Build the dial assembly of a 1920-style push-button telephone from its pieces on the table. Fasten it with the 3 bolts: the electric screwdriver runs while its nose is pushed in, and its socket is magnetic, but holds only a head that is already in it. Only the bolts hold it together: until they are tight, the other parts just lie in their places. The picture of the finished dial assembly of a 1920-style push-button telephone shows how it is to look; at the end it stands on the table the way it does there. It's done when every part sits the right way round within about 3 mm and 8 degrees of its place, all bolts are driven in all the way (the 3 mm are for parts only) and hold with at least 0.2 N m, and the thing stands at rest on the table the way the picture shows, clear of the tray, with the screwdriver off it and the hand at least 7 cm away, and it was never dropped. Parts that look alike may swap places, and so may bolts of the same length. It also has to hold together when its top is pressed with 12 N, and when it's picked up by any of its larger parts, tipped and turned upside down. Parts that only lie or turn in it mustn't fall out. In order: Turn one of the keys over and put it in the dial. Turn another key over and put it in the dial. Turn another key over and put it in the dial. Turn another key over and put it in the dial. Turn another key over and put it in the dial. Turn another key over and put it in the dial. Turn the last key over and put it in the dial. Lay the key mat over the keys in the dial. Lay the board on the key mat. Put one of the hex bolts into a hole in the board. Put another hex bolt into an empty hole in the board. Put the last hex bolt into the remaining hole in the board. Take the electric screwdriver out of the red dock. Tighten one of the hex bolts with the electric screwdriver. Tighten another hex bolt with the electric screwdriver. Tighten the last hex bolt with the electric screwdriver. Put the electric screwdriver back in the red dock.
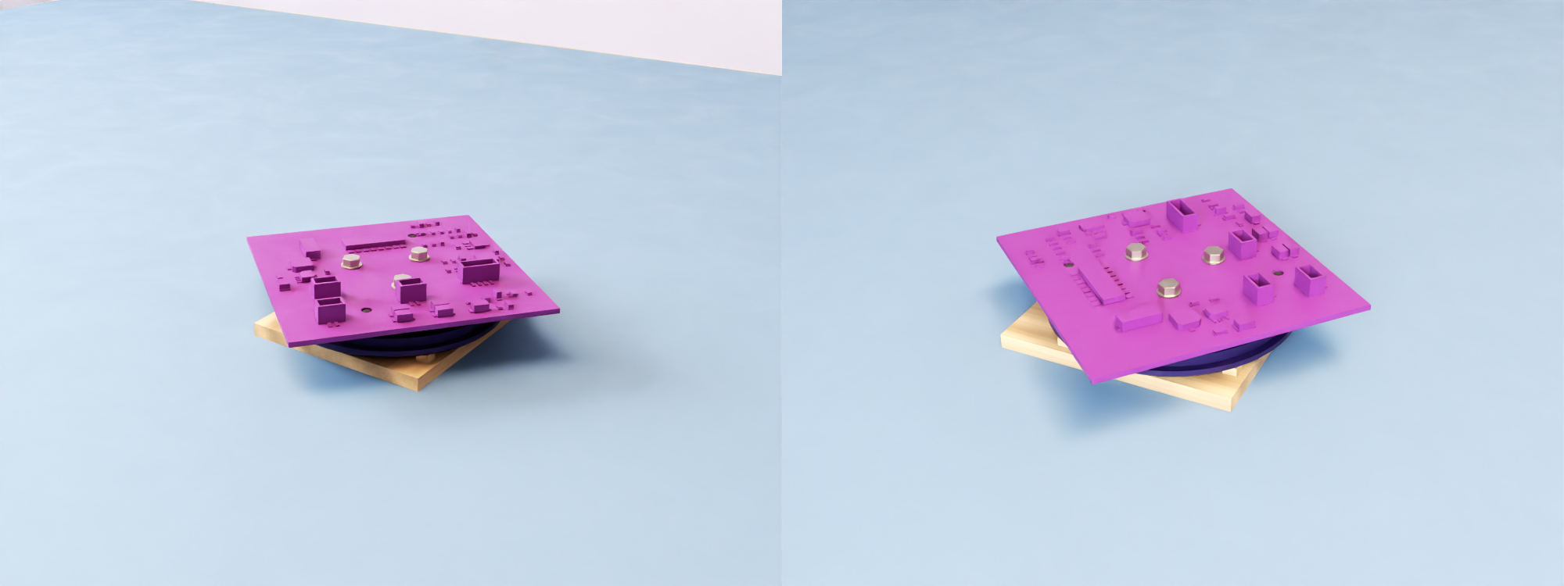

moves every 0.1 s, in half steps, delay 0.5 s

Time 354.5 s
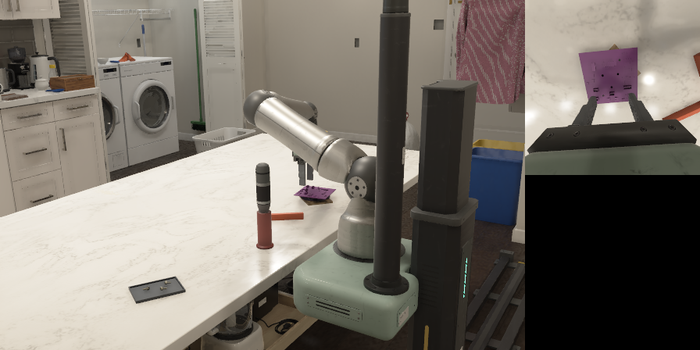C516 R531638697499600500457500410058e496562616

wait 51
R498494499
R492476493500496500500
R483464480500488500500
R465466458500478500500e473472455
R448474444500468500504
R441482437500464500500
R442486436500464500500e467470431
R442492436498464499500
R441494437498464499500
R441496437499464502500e479476433
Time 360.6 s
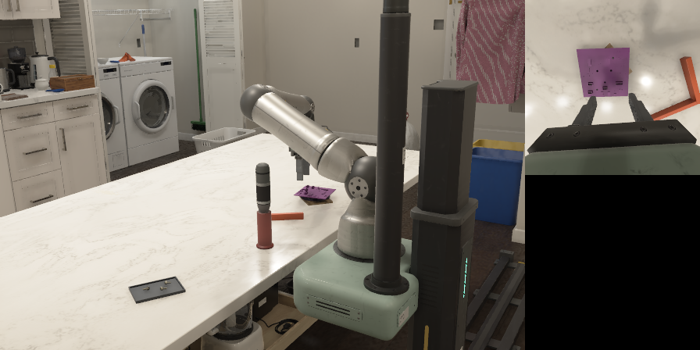C516 R525631691499600500469500405058e491555607

R441498437500464500500
R441500437500466500500
R440500434498466499500
R443500434498464499500e490482435
R443500434499464502500
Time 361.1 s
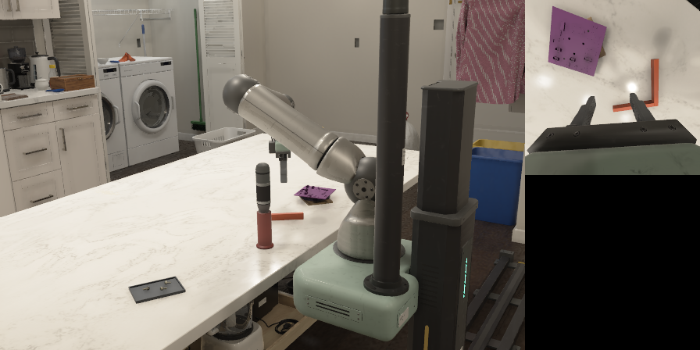C516 R508628673499600500504500400062e483547588

R446500434499464502500
R446500431500464500504e500484436
R447502430500464500500
R450500427500464500500
R453496427500464500500
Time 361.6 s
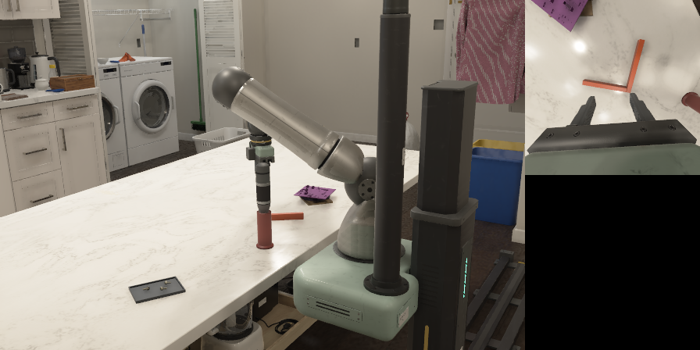C516 R492628655500600499537500407062e480541569

R454498425498466499500e510486440
R454500425498466499500
R455502424500464500503
R458502423500464500500e521486446
R460500425500466500497
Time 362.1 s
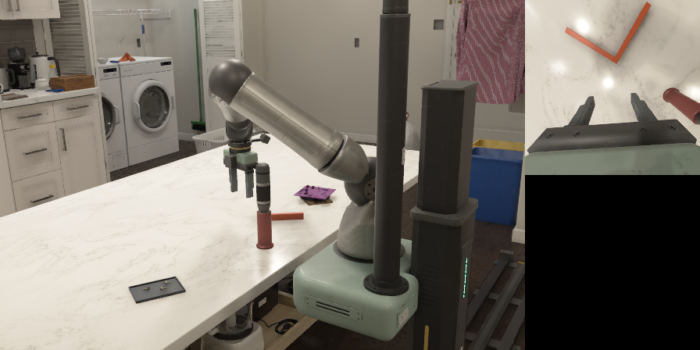C516 R477628636499600499567500426066e482535552

R460500425500466500500
R460498425499464502500e521490455
R463500424498464499500
R464502423498466499500
R464502420500466500500
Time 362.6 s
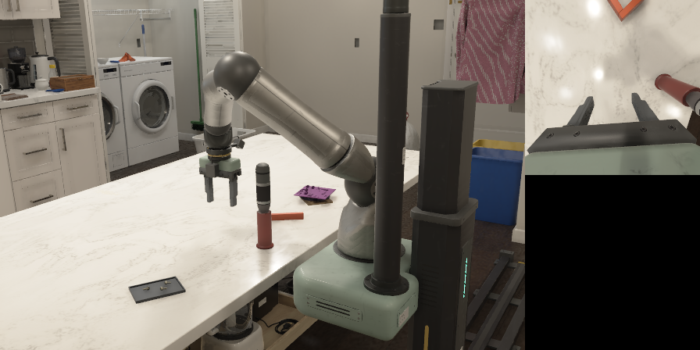C516 R464629615500600499588499453068e486531536

R465502419500466500504
R466502417500466500500e523496462
R466502420499466502500
R468502418499466502500e518500468
R466502420500466500500
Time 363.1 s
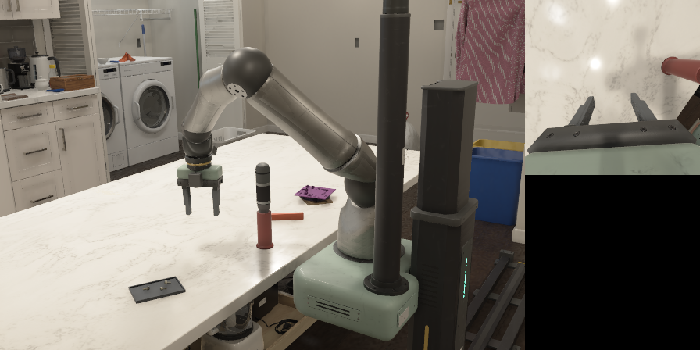C516 R453629594501600499599499485066e492528524

R468504416500466500500
R469506417500466500500
R469508417500466500500
R471510421500468500500e507512474
R473514428498470499500
